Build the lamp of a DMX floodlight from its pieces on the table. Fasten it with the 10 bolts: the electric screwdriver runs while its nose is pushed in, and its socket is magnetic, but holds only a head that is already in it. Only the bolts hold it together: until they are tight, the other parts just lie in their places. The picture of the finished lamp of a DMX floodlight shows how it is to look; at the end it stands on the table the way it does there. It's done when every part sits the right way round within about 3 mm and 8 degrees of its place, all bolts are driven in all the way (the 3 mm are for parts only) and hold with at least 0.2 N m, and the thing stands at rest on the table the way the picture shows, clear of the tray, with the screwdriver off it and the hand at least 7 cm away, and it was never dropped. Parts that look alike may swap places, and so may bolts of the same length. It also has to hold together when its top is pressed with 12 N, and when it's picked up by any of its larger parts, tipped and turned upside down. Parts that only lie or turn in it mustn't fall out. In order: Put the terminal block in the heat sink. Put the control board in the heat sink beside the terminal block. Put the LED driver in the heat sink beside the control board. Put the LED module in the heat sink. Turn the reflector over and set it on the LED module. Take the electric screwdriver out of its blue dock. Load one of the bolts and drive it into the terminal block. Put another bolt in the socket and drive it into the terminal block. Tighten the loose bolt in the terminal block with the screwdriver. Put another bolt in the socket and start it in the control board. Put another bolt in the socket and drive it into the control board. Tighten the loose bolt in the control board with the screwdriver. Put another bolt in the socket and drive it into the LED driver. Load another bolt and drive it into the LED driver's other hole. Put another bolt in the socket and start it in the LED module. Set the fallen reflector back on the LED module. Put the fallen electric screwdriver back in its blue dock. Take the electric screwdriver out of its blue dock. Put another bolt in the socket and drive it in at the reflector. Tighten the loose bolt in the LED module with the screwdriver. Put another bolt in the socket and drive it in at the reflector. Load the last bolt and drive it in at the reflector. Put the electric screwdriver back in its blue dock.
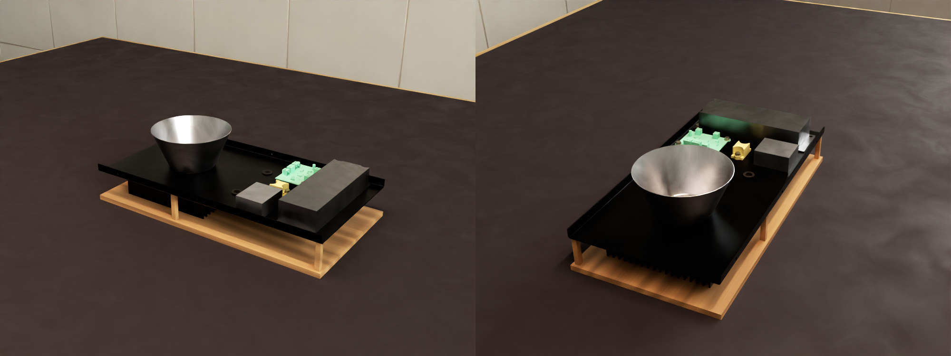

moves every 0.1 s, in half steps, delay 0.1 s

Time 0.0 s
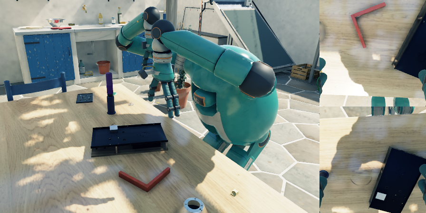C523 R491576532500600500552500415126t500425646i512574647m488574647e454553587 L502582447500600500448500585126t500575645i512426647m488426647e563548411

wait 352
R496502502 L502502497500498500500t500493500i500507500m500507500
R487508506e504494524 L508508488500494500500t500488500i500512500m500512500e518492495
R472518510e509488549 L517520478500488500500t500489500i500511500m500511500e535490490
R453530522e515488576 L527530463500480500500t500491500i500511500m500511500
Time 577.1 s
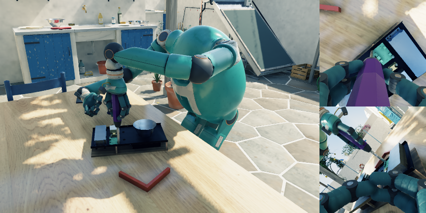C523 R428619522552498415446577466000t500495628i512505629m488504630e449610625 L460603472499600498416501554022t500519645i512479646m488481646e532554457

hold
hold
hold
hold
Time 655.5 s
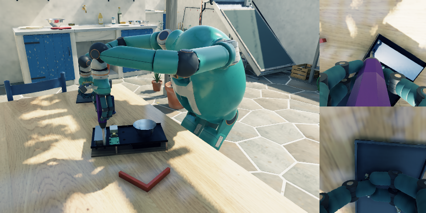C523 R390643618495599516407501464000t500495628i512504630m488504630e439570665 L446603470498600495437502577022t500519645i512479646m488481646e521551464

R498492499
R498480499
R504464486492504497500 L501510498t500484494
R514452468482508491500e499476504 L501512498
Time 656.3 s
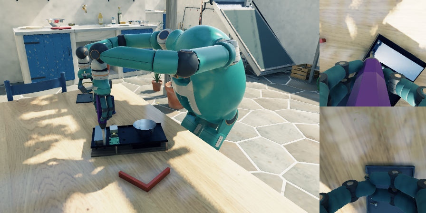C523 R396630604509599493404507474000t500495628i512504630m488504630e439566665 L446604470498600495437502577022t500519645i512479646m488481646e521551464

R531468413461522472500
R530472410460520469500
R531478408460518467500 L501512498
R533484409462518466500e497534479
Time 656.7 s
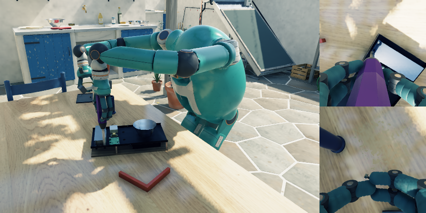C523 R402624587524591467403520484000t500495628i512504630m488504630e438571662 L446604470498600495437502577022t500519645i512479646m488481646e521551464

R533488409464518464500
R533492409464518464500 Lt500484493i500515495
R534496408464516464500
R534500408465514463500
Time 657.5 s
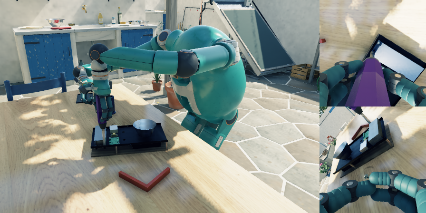C523 R419620544550535421426564482000t500495628i512504630m488504630e440594646 L446604470498600495437502577022t500519645i512479646m488481646e521552464

R535506410470506461500
R532506418472504465500 L501514498
R523504436479502474500
R514504457486502481500
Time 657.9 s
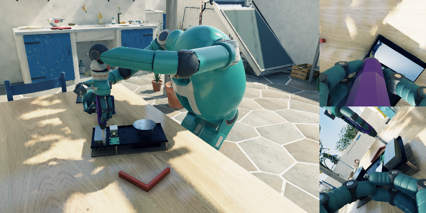C523 R426620526553503415445577469000t500495628i512504630m488504630e446606631 L446604470498600495437502577022t500519645i512479646m488481646e521552464

R507500478492502490500
R503502492
hold
hold
hold
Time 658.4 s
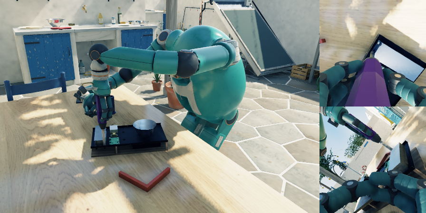C523 R428620522552496415450579465000t500495628i512504630m488504630e449609624 L446604470498600495437502577022t500519645i512479646m488481646e521552464

hold
hold
hold
hold
hold
hold
hold
Li500515495
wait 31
L501508498
L503498499m500511496
L503488499
L501476498
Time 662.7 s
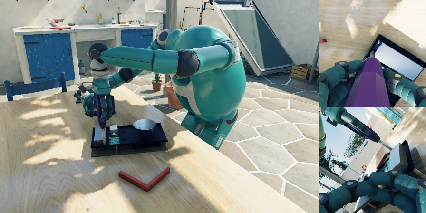C523 R428620522552496415449579465000t500495628i512504630m488504630e449609625 L446603470498600495437503577022t500519645i512479646m488481646e521551464

L498456499503500502500
L500430500507500504500
L499426509511500505500
L491428525513500506500
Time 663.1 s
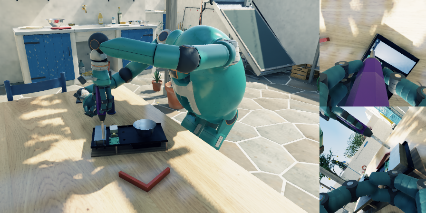C523 R428619521552496415449579465000t500495628i512504630m488504630e449609625 L446593470496600498437499577023t500519645i512479646m488481646e522547464

L485442545513500506500
L478462567511500505500
L475480579511500505500
L473486582511500505500
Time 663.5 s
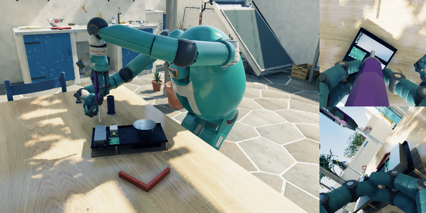C523 R428620521552496415449579465000t500495628i512504630m488504630e449609625 L442583481492599508437489577023t500519645i512479646m488481646e519543466

L474486581511500505500
L474488581513500506500
L474488581512500508500
L475488579510500507500
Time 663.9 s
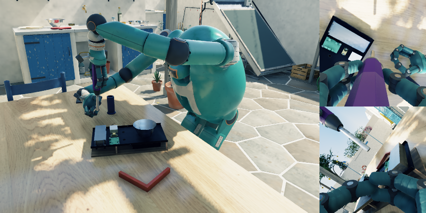C523 R428620521552496415449579465000t500495628i512504630m488504630e449609625 L436580499488598516438480575023t500519645i512479646m488481646e514543472

L478486567509500504500
L485490548508500503500
L491494528
L498498511
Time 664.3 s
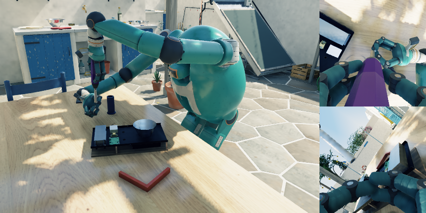C523 R428620522552496415449579465000t500495628i512504630m488504630e449609625 L432578512485596522438474574023t500519645i512479646m488481646e509543477

L499498502
hold
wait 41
L499508502
L497520505
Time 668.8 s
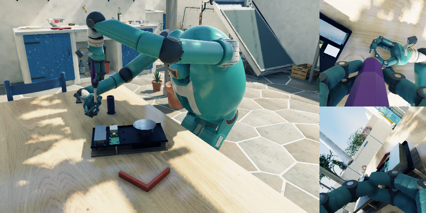C523 R428620521552496415449579465000t500495628i512504630m488504630e449609625 L432578512485596522438474574023t500519645i512479646m488481646e509543478

L496526507
L497522505
L499516504
L502508501
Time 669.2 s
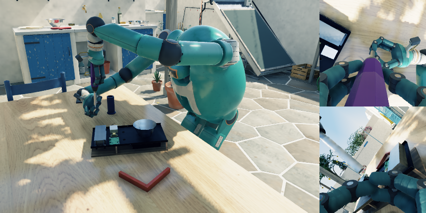C523 R428620521552496415449579465000t500495628i512504630m488504630e449609625 L431583513485596522438474574023t500519645i512479646m488481646e508546478

L500502500
hold
L500500500
hold
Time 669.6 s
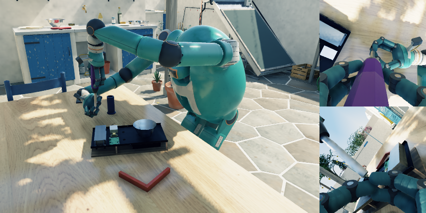C523 R428620522552496415449579465000t500495628i512504630m488504630e449609625 L431584513485596522438473574022t500519645i512479646m488481646e508546477

L499500502
hold
R502498501505500503500 L501498503
R502498501511500505500 L501498503
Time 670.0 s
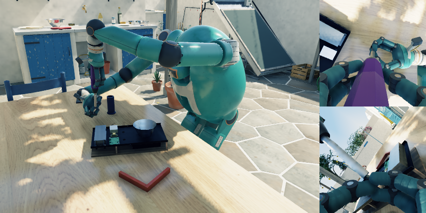C523 R428620522552496415449579465000t500495628i512504630m488504630e449609625 L431585513485596522438474574022t500519645i512479646m488481646e508546478

R499498504518500509500
R499498504523500513500
R498496503525500514500 L500498500
R498496503526500512500
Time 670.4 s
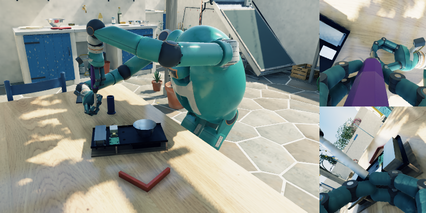C523 R428620522552512415443579477000t500495628i512504630m488504630e446606629 L431585514485596522438474574023t500519645i512479646m488481646e508546478

R501498503518500509500 L501494498
L501488498
R500502500502500501500 L502482497
L503478495
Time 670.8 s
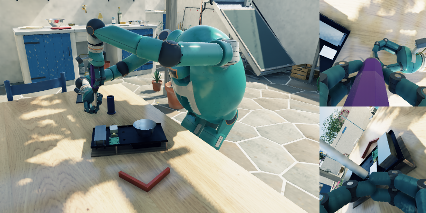C523 R428620522551523417439578485000t500495628i512504630m488504630e443601631 L431584514485596522438474574023t500519645i512479646m488481646e508546478

L507480500
Rm500498499 L509484504
L509488504
hold
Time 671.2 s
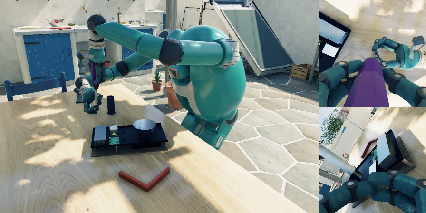C523 R427620523551524417439578485000t500495628i512503629m488504630e443601631 L432580514485596522438474574023t500519645i512479646m488481646e509544477

hold
hold
hold
hold
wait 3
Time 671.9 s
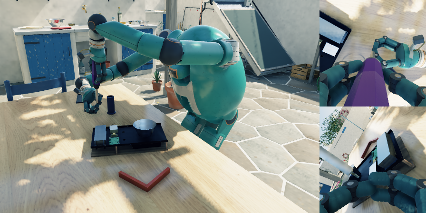C523 R427620522551524417439578485000t500495628i512503629m488504630e443601631 L432580514485596522438474574023t500519645i512479646m488481646e509544477

hold
hold
hold
hold
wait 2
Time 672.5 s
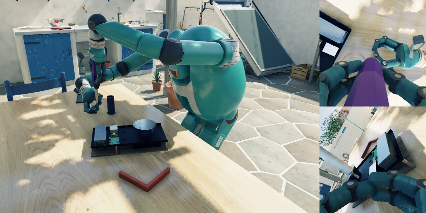C523 R427620522551524417439578485000t500495628i512503629m488504630e443601631 L432580514485596522438474574023t500519645i512479646m488481646e509544477

hold
hold
hold
hold
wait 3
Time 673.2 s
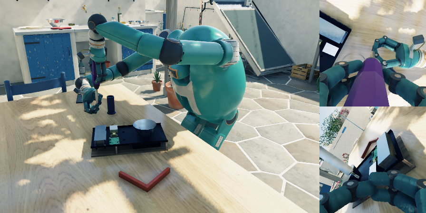C523 R427620522551524417439578485000t500495628i512503629m488504630e443601631 L432580514485596522438474574023t500519645i512479646m488481646e509544477

hold
hold
hold
hold
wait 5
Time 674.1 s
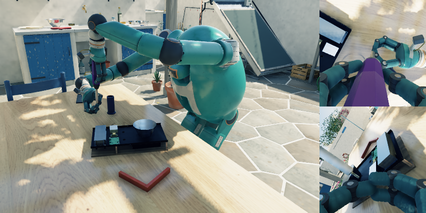C523 R427620522551524417439578485000t500495628i512503629m488504630e443601631 L432580514485596522438474574023t500519645i512479646m488481646e509544477

hold
hold
hold
hold
hold
